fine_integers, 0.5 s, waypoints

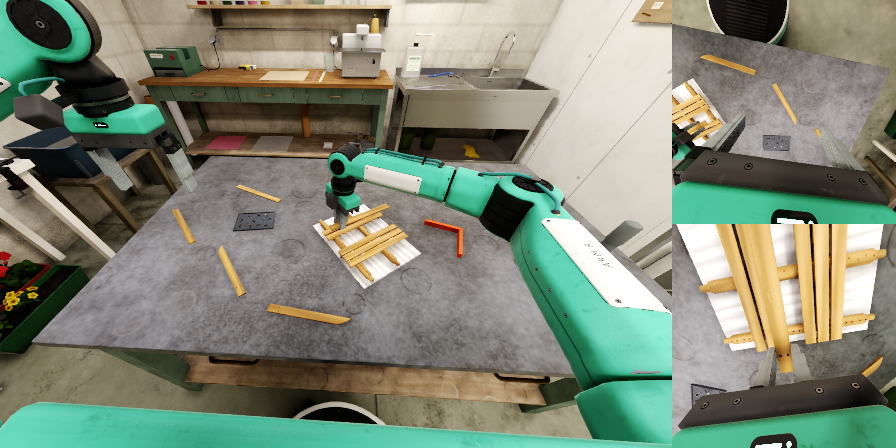R 653 19 108, -4 5 -100, -81 -59 0, 21. L 453 336 376, 0 0 -100, 0 100 0, 110. Base. Camera 138 6 595, 72 4 -69, 5 -100 0
65314,1932,10831,-27738,14114,913,2117,45346,33628,37633,-19,-31390,15,11000,0,0,0

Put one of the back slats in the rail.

65311,2004,6262,-27748,14116,907,0,45362,33605,37630,-18,-31389,3,11000,5,-2,-1
